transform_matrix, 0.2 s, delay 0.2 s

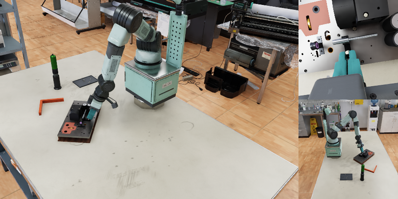R 412 -8 69, 28 -28 -92, -70 -71 0, 6. Camera 1001 1020 933, -59 -60 -54, -74 68 5
matrix: 0.652 -0.703 0.284 0.412 -0.645 -0.712 -0.279 -0.008 0.398 -0.001 -0.917 0.069; gripper: 0.006

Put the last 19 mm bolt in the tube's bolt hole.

matrix: 0.653 -0.702 0.284 0.412 -0.645 -0.712 -0.279 -0.007 0.398 -0.001 -0.917 0.067; gripper: 0.000
